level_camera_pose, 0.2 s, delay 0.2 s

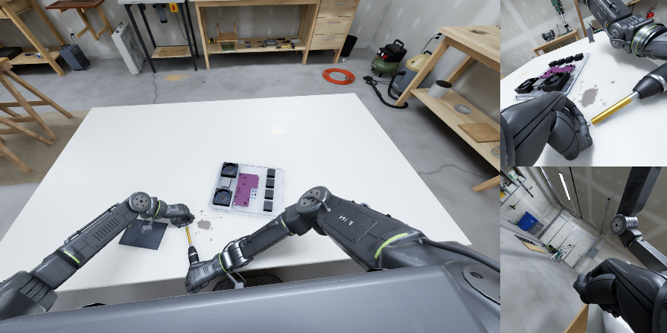R -193 700 21, -55 78 -29, -74 -62 -26, 0, tips 30 55 85, 17 33 56, 5 30 58, -7 25 57, -17 24 55. L -244 697 223, 16 95 -28, -88 0 -48, 0, tips 15 -34 89, 16 -45 91, 6 -37 52, -8 -36 47, -19 -35 42. Base. Head -6 54. Camera 1454, 0 81 59, 100 0 0
R452675255445578471426438474000t500500500i500500500m500500500r500500500l500500500 L439674306516595472412500452000t500500500i500500500m500500500r500500500l500500500 B500500500 E500500

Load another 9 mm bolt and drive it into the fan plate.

R451676257445579471426439474000t499502499i499506491m500507485r498510487l498511484 Lt500496498i501503498r500500501
